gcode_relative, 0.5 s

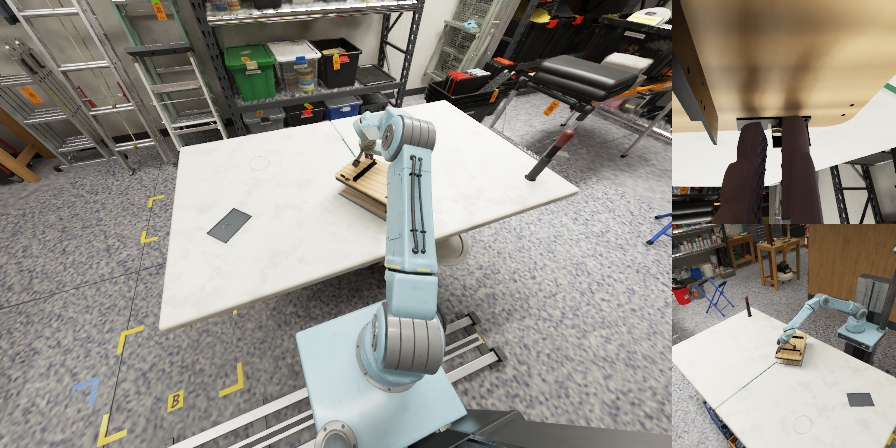R 751 -255 115, 34 -29 -89, 65 76 0, 11. Base. Camera 11 159 693, 59 -21 -78, -34 -94 0

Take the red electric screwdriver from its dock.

G91 G1 X-0.2 Y-0.1 Z4.3
